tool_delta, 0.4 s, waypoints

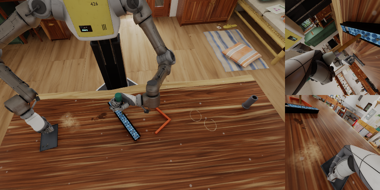R -583 853 344, 1 99 12, 67 8 -74, 0, tips 19 45 122, 20 57 123, 7 48 72, -11 45 64. L -187 681 369, -77 3 -63, 63 -3 -77, 0, tips 22 -64 116, 21 -41 73, 6 -40 73, -10 -37 66. Base. Camera 869, -2 83 56, 100 2 0

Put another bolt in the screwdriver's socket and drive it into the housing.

R503501499500497499500t500503498i500498499m500500500r500500500 L500500500500501500500t502493496i501494488m499490491r499492493 B500500500
